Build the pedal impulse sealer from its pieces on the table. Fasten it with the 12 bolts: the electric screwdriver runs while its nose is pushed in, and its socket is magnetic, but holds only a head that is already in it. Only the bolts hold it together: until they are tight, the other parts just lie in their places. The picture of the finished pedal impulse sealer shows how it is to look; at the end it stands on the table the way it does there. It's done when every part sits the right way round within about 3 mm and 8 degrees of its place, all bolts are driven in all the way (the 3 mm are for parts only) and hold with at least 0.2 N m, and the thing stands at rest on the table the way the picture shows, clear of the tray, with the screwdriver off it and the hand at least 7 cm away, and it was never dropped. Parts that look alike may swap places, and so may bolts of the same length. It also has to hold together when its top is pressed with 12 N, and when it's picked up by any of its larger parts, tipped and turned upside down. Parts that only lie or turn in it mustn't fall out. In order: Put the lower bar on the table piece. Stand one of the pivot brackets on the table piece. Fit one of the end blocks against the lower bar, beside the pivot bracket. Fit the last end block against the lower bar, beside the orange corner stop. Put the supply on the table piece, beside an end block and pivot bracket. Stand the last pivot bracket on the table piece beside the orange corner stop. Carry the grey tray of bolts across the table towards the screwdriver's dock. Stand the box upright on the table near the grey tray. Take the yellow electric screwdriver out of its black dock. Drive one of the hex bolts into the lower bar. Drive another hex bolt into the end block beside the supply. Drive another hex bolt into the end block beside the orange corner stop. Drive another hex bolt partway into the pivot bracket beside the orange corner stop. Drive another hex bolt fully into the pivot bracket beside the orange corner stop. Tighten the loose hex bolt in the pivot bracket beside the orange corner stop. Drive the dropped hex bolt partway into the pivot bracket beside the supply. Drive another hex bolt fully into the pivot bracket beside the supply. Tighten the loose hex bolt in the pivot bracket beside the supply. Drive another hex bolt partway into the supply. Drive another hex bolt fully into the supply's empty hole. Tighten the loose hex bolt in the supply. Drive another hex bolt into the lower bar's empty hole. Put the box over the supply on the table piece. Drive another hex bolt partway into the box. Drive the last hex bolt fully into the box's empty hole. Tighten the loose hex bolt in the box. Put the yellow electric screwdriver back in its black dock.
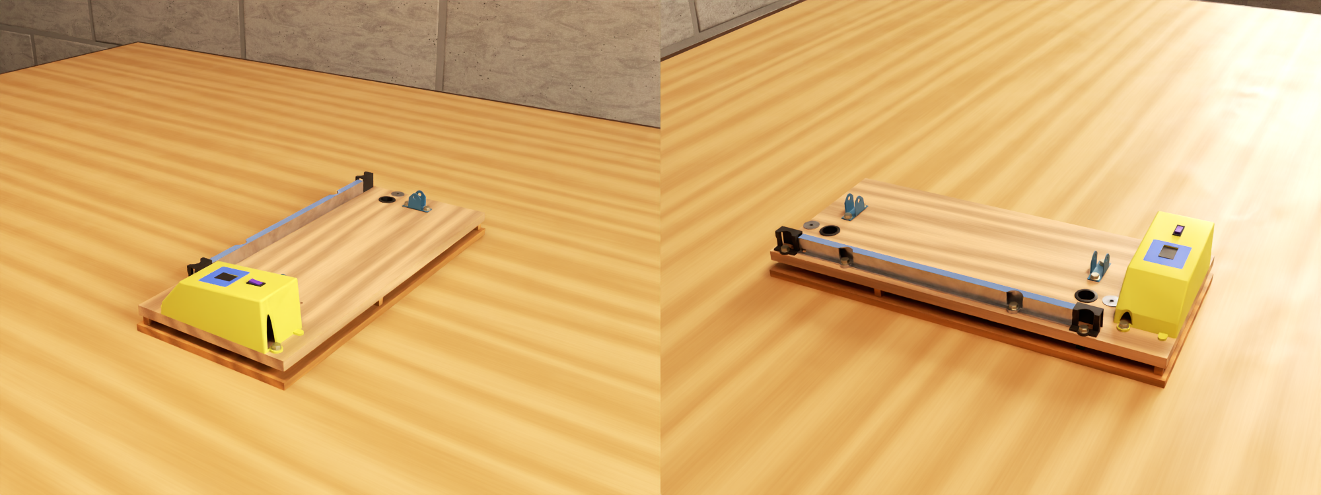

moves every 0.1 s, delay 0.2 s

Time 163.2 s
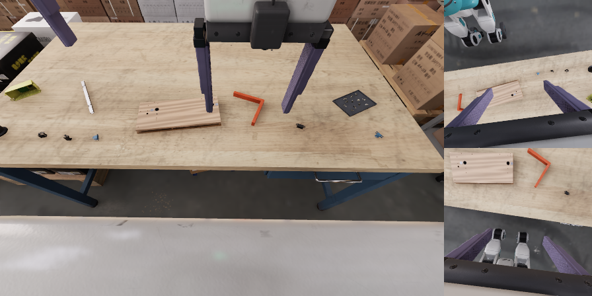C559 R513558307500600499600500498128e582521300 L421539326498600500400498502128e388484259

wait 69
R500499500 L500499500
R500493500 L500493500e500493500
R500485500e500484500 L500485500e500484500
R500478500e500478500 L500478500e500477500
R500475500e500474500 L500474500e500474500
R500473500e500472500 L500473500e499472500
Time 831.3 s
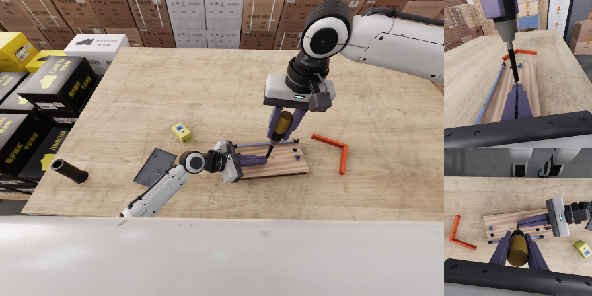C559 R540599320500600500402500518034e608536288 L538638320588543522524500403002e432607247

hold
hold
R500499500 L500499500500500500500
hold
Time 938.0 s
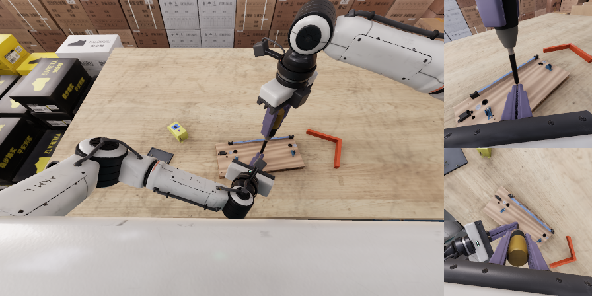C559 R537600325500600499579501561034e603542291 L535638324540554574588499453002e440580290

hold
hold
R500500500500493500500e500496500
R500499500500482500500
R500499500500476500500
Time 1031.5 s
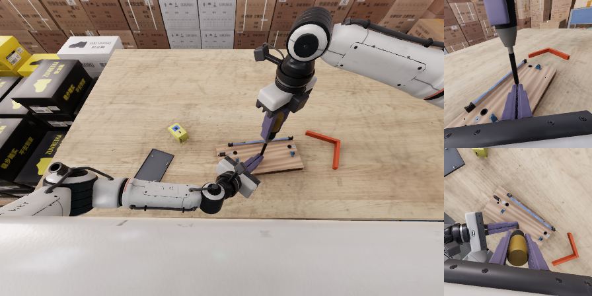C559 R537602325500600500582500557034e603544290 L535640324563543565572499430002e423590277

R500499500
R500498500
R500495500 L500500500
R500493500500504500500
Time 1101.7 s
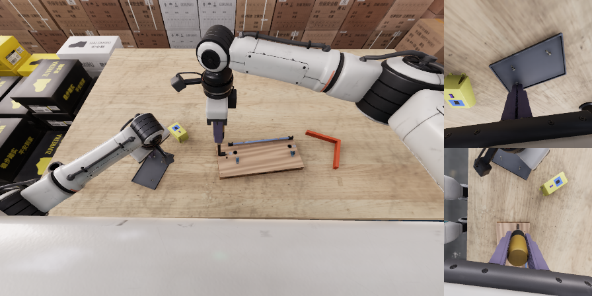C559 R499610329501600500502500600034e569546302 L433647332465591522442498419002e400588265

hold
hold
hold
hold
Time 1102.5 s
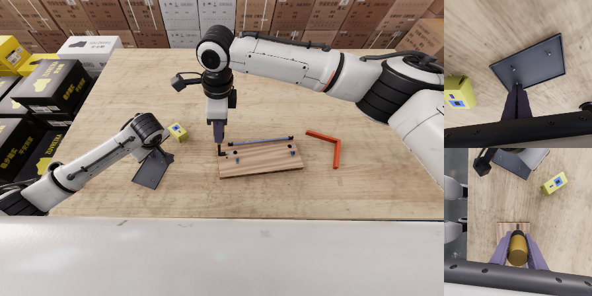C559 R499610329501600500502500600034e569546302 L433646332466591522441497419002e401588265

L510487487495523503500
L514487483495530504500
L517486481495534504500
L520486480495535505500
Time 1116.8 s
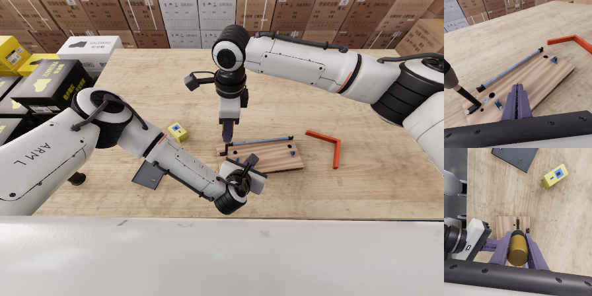C559 R506610330500600500502500600034e576547301 L530642324538561570588499453002e448559301

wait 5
R500500500
R500499500
R500496500
R500492500
R500488500e499491502
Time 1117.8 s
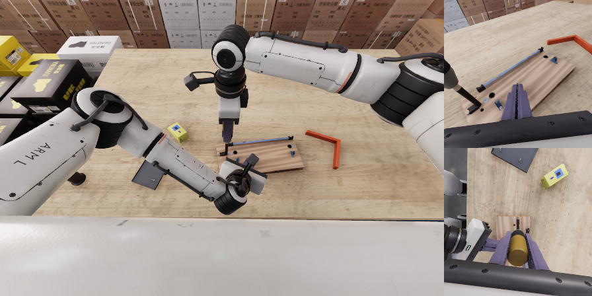C559 R506610330500600500502500600034e575546301 L530642324538561570588499453002e448559301

R499487500
R501486501
R504484500
R513480499 L499502500
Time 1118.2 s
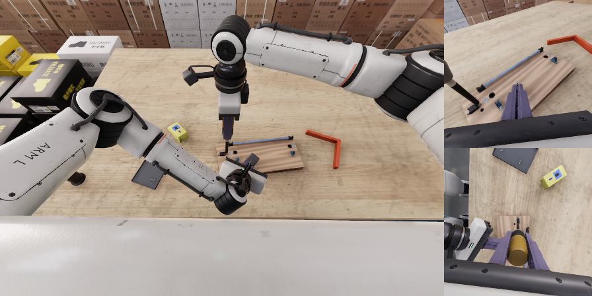C559 R506606330501600500502500600034e575543302 L530641324538561570588499453002e448559301

R522477498 L499501500
R532483495500501500500 L499498500
R540490493 L499495500
R540497492 L500494500
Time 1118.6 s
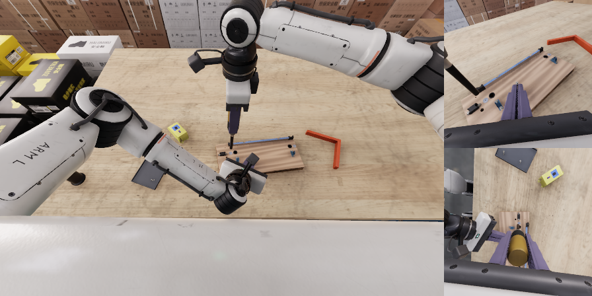C559 R511598329501600500502500600034e581540301 L530641324538561569588499453002e448559301

R534503493499501499500e529499487 L500496500
R521505496
R510505498 L499499500
R504504499
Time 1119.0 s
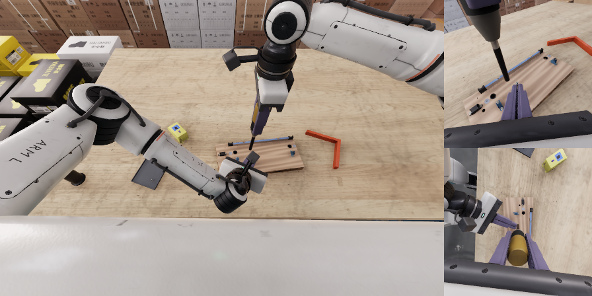C559 R528597326500600500504500600034e596540295 L529640324538562569588499453002e447558301

L500500500
hold
hold
hold
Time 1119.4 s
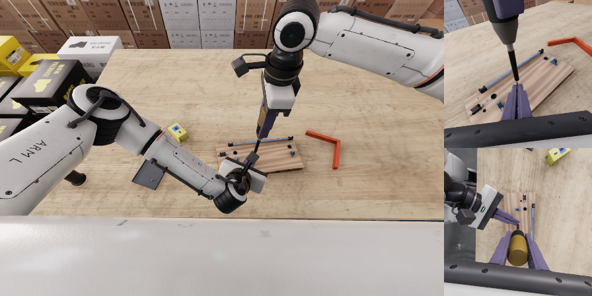C559 R531599325501600499504500600034e598541294 L529640324538562569588499453002e447558301

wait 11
R500500500
R500502500
R500505500
R500507500
R500506500 L500499500
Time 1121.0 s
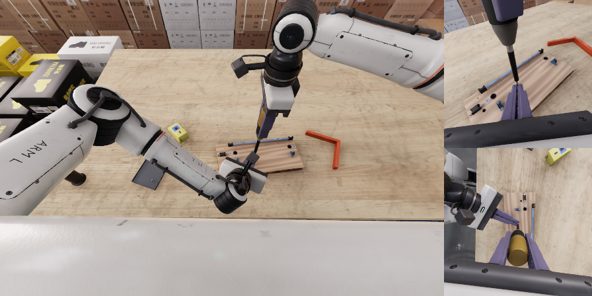C559 R531600326501600499504500600034e598541294 L529640324538562569588499453002e447558301

R500504500
R500503499
L500499500501500500500
hold
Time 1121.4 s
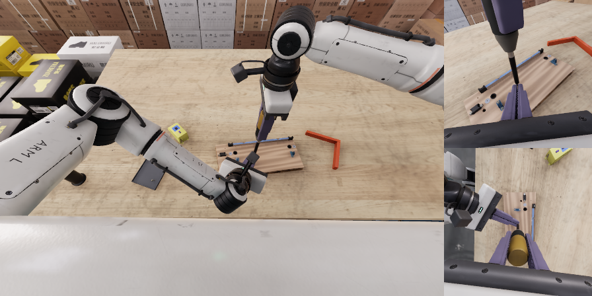C559 R531602326501600500504500600034e598542294 L529640324537562569588499453002e447558301

R501501500500500500500
hold
hold
hold
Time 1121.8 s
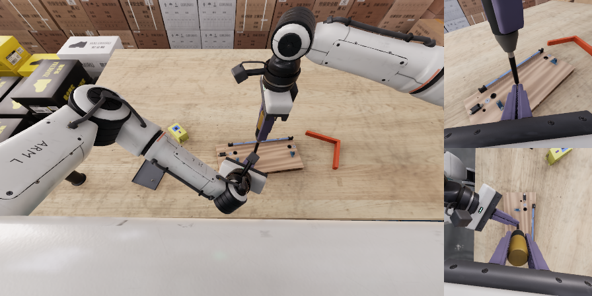C559 R531602326501600500504500600034e598543294 L529640324537562569588499453002e447558301

R500500500500502500500
R500500499500512500500
R500500499500522500500
R500500500500526500500
R500500500500526500500
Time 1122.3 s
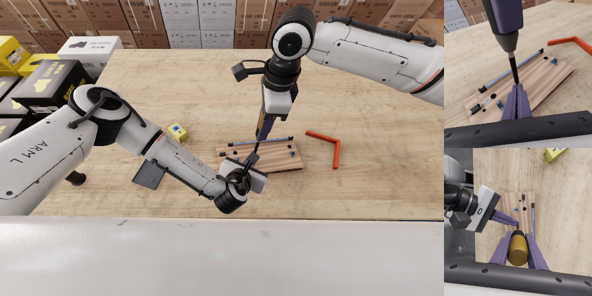C559 R531602325501600500512500599034e598543294 L529640324537562569588499453002e447558301

R500500500500526500500
R500500500500524500500e500499501
R499500500500514500500
hold
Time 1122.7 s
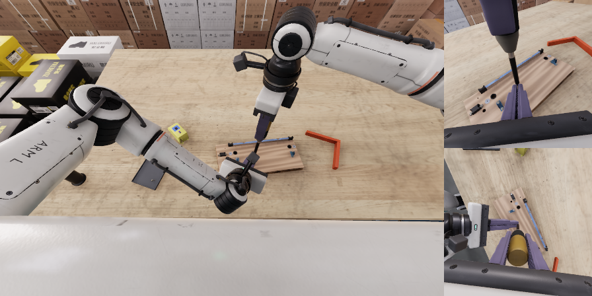C559 R531602325501600500550500587034e598544293 L529640324537562569588499453002e447558301

hold
R500500500
hold
R500500500500507500500
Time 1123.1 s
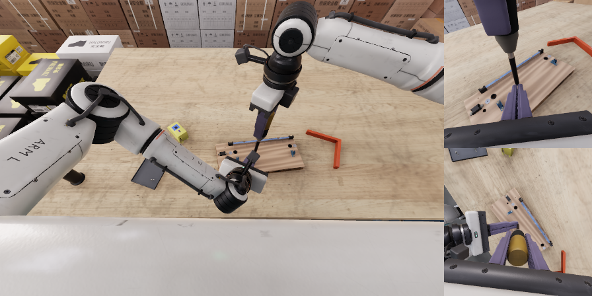C559 R531601325501600499561500580034e598542294 L529638324537561569588499453002e447557302

R500500500500518500500
R500500500500525500500
R500499499500526500500
R500499500500526500500
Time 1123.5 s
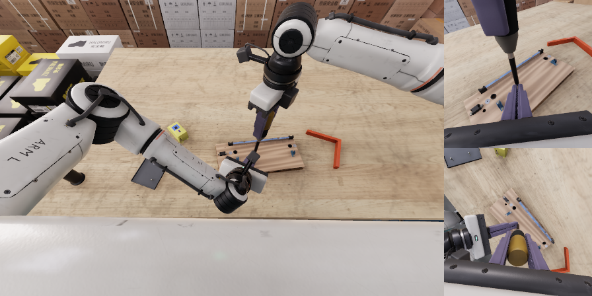C559 R531601325501600500570500571034e598542294 L529638324538561569588499453002e447557302

R500499500499526500500
R500498500499519500500
hold
R500499499500501500500
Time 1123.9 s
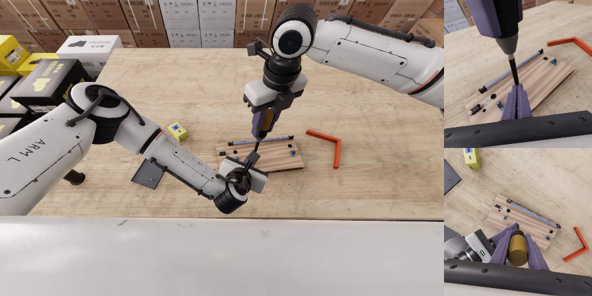C559 R530601325500600499593500537034e598544294 L529638324538561570588499453002e447557302

hold
hold
hold
hold
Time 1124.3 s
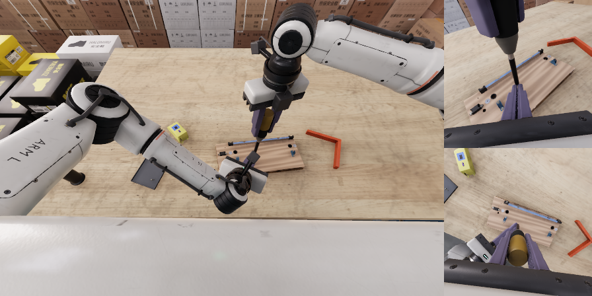C559 R530601325500600499595500531034e598544294 L529638324538561570588499453001e447557302

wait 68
L500500500500500500514
L500500500500500500508
hold
hold
hold
hold
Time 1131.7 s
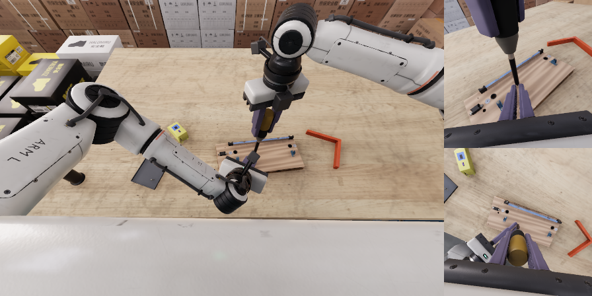C559 R530601325500600499595500531034e598544294 L529638324538561569588499453009e447557302

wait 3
R500496500 L499499498
R500494500 L498497496
R500491500 L498494494500502500500
R500490500 L499491492499505500500
